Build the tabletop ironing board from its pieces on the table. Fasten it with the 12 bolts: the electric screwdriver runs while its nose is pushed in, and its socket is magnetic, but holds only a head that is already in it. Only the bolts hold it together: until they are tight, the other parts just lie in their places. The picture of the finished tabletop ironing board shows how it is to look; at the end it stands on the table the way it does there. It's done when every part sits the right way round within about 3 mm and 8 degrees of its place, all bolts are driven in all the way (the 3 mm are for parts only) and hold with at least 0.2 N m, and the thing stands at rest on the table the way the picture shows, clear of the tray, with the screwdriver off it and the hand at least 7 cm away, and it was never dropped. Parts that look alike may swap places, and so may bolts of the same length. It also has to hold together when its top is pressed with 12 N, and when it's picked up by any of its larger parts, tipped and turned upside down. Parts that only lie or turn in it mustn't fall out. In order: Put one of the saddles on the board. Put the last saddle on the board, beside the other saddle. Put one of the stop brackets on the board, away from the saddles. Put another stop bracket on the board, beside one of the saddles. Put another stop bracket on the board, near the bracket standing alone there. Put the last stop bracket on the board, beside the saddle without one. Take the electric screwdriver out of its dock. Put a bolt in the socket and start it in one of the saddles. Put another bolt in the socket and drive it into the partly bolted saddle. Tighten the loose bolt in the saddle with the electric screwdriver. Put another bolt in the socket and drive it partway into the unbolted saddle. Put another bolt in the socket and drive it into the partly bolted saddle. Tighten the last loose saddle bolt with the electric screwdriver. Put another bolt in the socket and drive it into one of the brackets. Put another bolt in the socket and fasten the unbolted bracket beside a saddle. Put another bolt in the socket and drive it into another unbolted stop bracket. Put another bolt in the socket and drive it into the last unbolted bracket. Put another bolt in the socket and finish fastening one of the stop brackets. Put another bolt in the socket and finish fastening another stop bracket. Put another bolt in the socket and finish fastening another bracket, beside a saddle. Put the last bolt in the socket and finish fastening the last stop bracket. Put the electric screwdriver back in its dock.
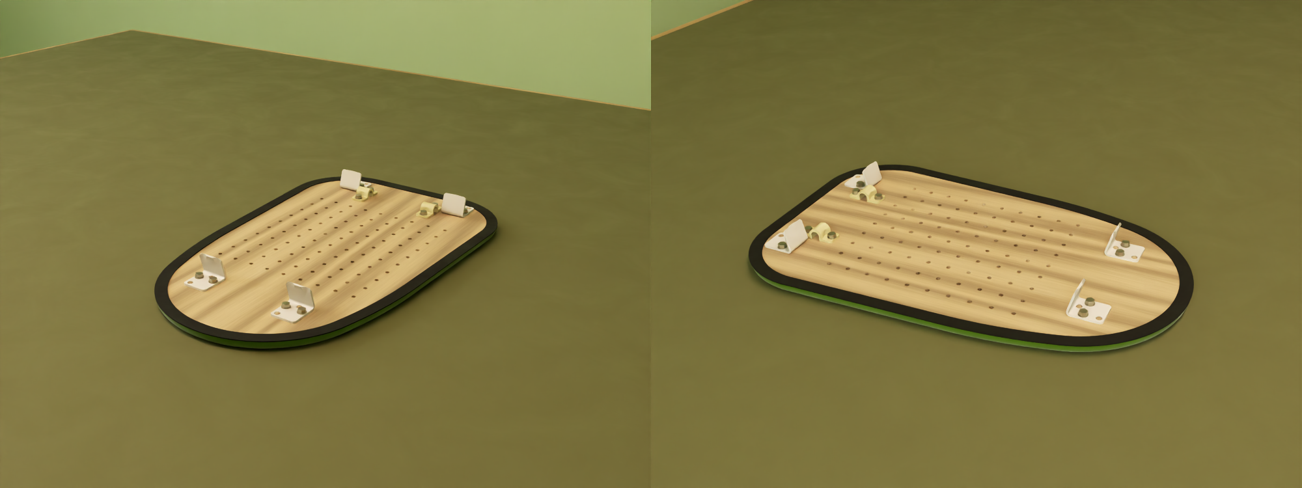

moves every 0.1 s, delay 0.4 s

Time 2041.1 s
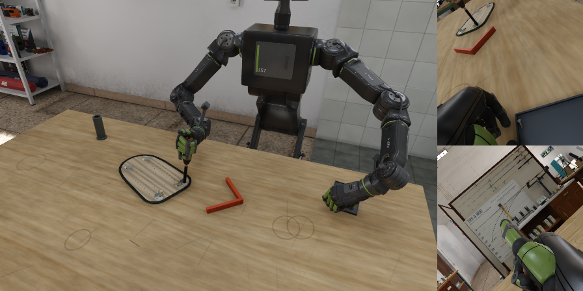C532 R483635450538505408411474462000t565595580i522532566m506529560r489526558l471544573e461641574 L597681430504599514596500473009t518470606i518436608m506457575r490460566l478461559e644611478

R509500501500499506500 L501501508
R505494501500500503500 L501501510
R501486502500500502500 L501501513
R499480503 L502502513
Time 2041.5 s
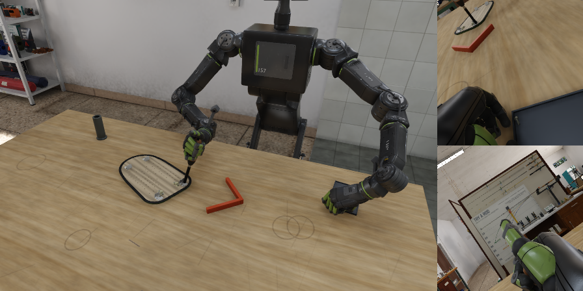C532 R489637449538511408416462461000t565595580i522532566m506529560r489526558l471544573e463642572 L597682431504599514596500473009t517470606i518436608m506457575r490460566l478461559e645611479

R499478503 L504502512t501501502
R500482502 L506502511i501502499
R501490501 L507502511i501503498
L508502510t500502501
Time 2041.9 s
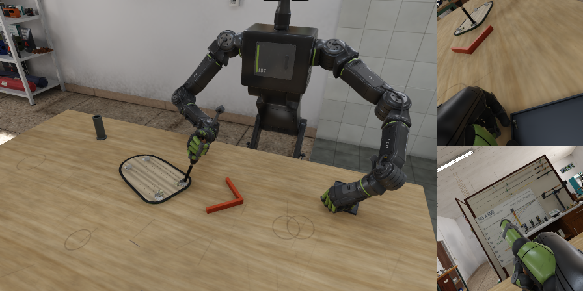C532 R491635449538513408418458460000t565595580i522532566m506529560r489526558l471544573e461641571 L597682433504599514596500473010t517470606i517434609m506457575r490460566l478461559e649611480

L509502508t500501500i501505498
R500498502 L510501506t500498498i501504498m500500499
L511497505t500495498i501506498m500500497r500500498l501500499
L510496504t500493497i501508497r500500497l501499497
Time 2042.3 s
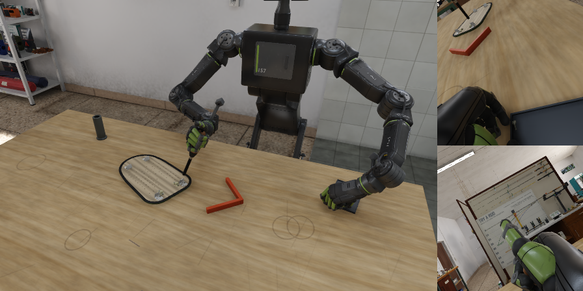C532 R491629449538513408418458460000t565595580i522532566m506529560r489526558l471544573e460639570 L598683436504599514596500473011t518471607i517432609m506457575r490460566l478461559e652610481

L505490501t500493498i502510496m501500497r500500497
L500484497t500496498m501500497r500500497l501500497
L496482490t499506502i499498501m500500502r500500502l500500502
L496487489i499495503m500500502r500500502l500500502
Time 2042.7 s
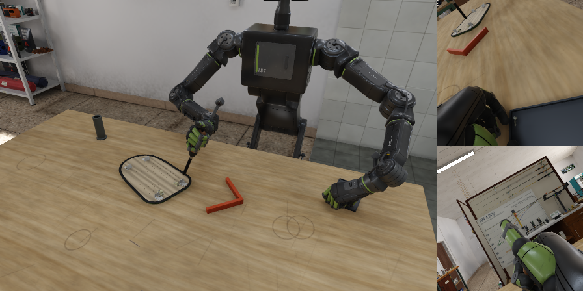C532 R491629449538513408418458460000t565595580i522532566m506529560r489526558l471544573e460639571 L601682436504599514596500473009t518468606i517432609m506457573r490460565l479461559e654610482

L497493494l500500502
Lm500500502r500500502l500500501
hold
Ll500501501
